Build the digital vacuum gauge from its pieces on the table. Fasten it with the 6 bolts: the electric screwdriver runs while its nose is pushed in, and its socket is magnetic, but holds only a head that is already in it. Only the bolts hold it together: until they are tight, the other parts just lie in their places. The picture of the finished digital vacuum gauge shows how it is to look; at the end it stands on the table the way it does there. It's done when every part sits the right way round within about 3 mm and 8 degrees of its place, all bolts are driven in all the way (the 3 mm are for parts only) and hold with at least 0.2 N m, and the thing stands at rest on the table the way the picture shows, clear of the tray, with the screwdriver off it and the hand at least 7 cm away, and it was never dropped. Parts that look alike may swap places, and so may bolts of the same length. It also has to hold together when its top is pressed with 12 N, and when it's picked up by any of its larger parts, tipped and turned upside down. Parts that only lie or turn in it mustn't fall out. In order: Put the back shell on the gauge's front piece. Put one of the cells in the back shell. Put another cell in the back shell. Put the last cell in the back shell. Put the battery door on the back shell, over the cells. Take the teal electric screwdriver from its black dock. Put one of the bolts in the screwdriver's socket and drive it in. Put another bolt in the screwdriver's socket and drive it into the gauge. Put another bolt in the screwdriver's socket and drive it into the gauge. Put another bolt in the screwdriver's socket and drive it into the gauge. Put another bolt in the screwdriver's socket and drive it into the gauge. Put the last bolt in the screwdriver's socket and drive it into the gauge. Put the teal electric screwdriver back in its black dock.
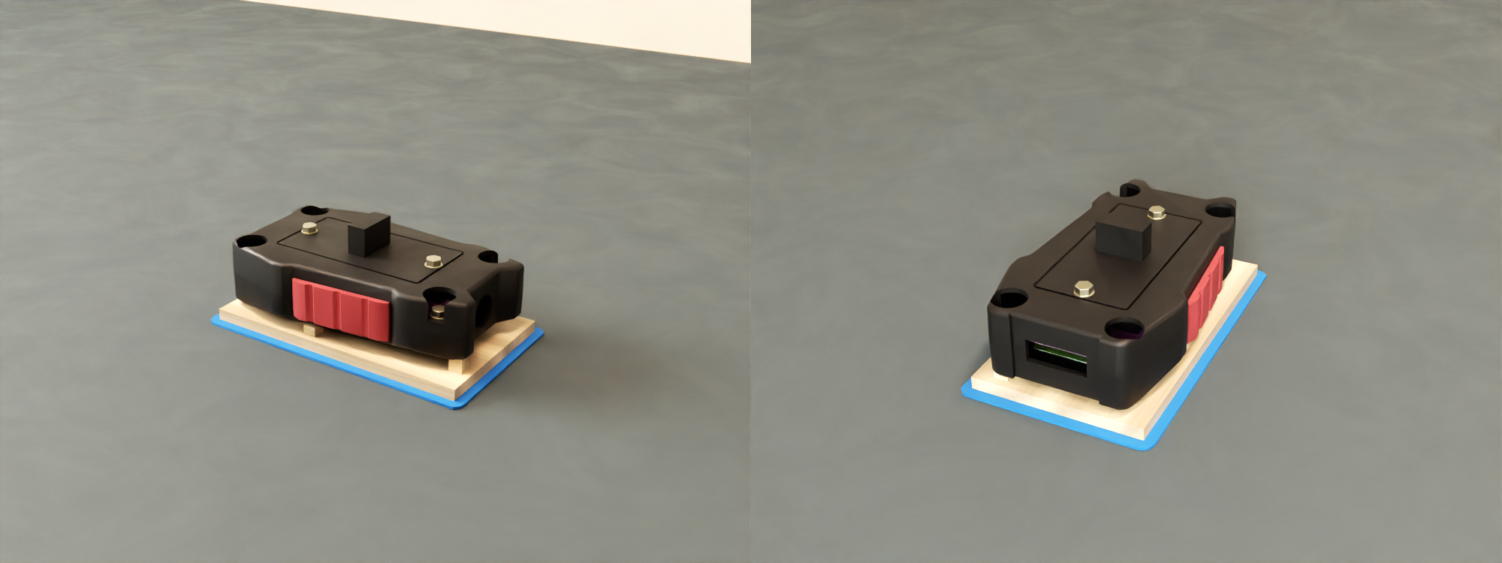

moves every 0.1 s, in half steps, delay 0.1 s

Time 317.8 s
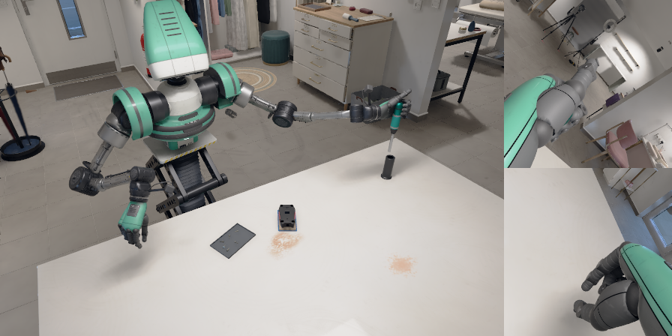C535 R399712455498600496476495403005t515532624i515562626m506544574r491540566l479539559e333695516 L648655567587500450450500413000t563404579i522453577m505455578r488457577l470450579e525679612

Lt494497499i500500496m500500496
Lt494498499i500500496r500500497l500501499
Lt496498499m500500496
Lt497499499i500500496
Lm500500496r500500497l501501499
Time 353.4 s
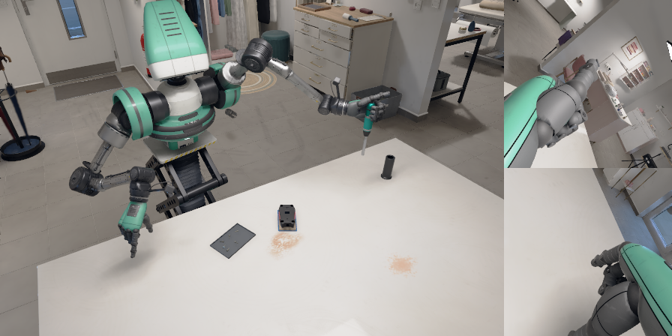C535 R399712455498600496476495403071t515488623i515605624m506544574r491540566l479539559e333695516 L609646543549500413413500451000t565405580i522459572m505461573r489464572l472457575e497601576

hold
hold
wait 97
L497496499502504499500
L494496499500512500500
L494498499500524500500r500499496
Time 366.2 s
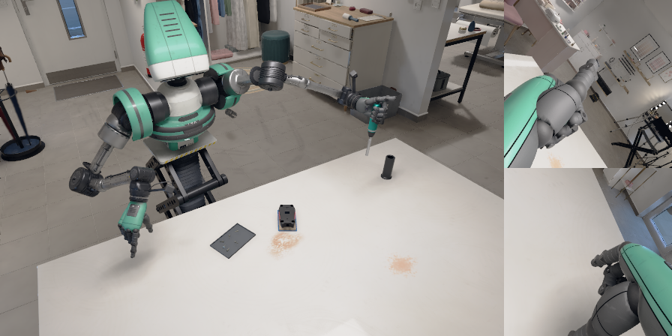C535 R399712455498600496477495403071t515488623i515605624m506544574r491540566l479539559e334697516 L603646539485501401401500515000t565405580i522460572m505462572r489465570l472458574e509627569

Le487584468
Lr500499496e493600476
Le494598487
Le496596498
Le499596510
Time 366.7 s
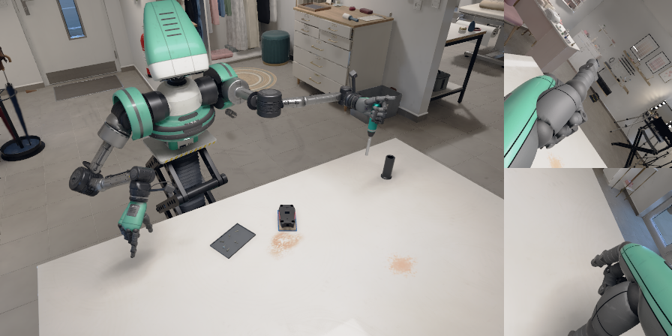C535 R399712455498600496476495403071t515488623i515605624m506544574r491540566l479539559e333695516 L603646539485501401401500515000t565405580i522460571m505462572r489465570l472458574e507651564

L499496503i500499496e501596521
Lr500499496e504592530
Le508590540
Lm500498495e510586550
Li500499496e512580561
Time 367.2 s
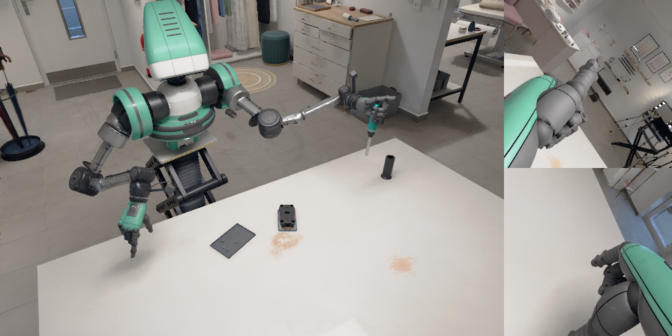C535 R399712455498600496476495403071t515488623i515605624m506544574r491540566l479539559e333695516 L603646539485501401401500515000t565405580i522460571m505462572r489465570l472458574e508674573

Le515572571
Lr500499496e518564578
L498498501e515548571
Li500499496
L498496501
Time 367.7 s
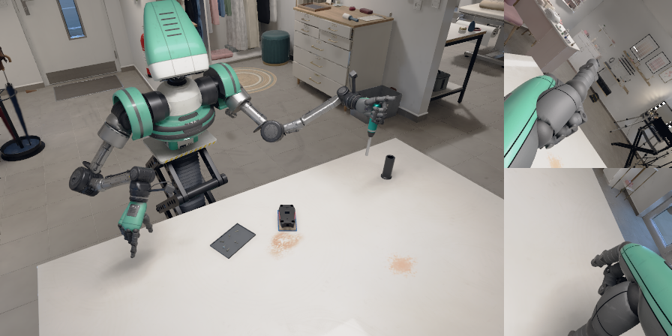C535 R399712455498600496476495403071t515488623i515605624m506544574r491540566l479539559e333695516 L603646539485501401401500515000t565405580i522460571m505462571r489465569l472458574e512688589

Lm500499495
hold
hold
Li500499496
hold
Lr500499496
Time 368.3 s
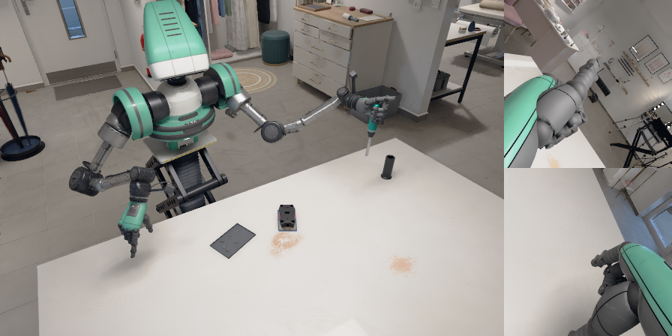C535 R399712455498600496476495403071t515488623i515605624m506544574r491540566l479539559e333695516 L603646539485500401401500515000t565405580i522460571m505463571r489465569l472458574e511688589

hold
hold
Ll501501499
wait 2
Lm500498495l500501498
Li500499496
hold
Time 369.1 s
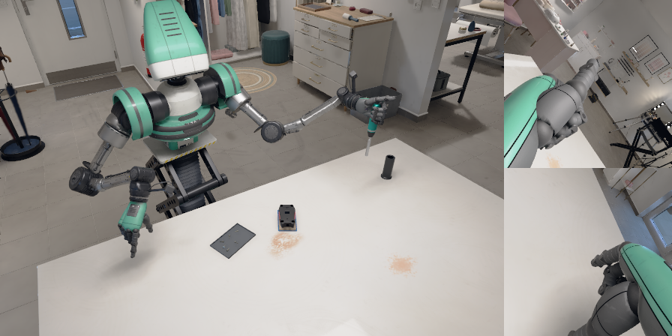C535 R399712455498600496476495403071t515488623i515605624m506544574r491540566l479539559e333695516 L603646539485500401401500515000t565405580i522460570m505463571r489466569l472460573e511688589

hold
Lr500499496
hold
Li500499495
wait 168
Rt500502501i500499500
R511502507500496500500t500512502i500494502 L488498496500502500500e496510509
